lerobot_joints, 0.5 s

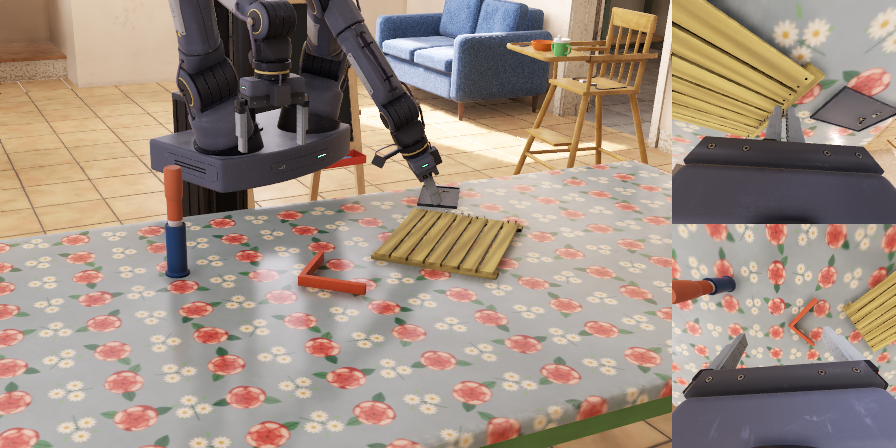R joints 16 15 2 93 -21 69 13, 433 -372 1022, 0 0 -100, 34 94 0, 110. L joints -55 70 -45 98 0 27 79, 502 89 813, 27 34 -90, -75 66 2, 6. Torso joints 508. Base. Camera 1514 -1470 1446, -60 72 -36, 76 65 2
{"right_j1.pos": 16.1, "right_j2.pos": 14.6, "right_j3.pos": 2.1, "right_j4.pos": 92.7, "right_j5.pos": -21.3, "right_j6.pos": 68.7, "right_j7.pos": 12.8, "right_grip.pos": 100, "left_j1.pos": -54.9, "left_j2.pos": 70.2, "left_j3.pos": -45.3, "left_j4.pos": 98.5, "left_j5.pos": -0.1, "left_j6.pos": 26.9, "left_j7.pos": 78.8, "left_grip.pos": 6, "t1.pos": 508.3, "forward.pos": 0.0, "left.pos": 0.0, "turn_left.pos": 0.0}

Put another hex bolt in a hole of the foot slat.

{"right_j1.pos": 16.1, "right_j2.pos": 14.5, "right_j3.pos": 2.1, "right_j4.pos": 92.8, "right_j5.pos": -21.2, "right_j6.pos": 68.7, "right_j7.pos": 12.7, "right_grip.pos": 100, "left_j1.pos": -54.5, "left_j2.pos": 72.1, "left_j3.pos": -45.1, "left_j4.pos": 97.7, "left_j5.pos": 0.4, "left_j6.pos": 26.3, "left_j7.pos": 79.7, "left_grip.pos": 0, "t1.pos": 508.3, "forward.pos": 0.1, "left.pos": 0.1, "turn_left.pos": 0.0}
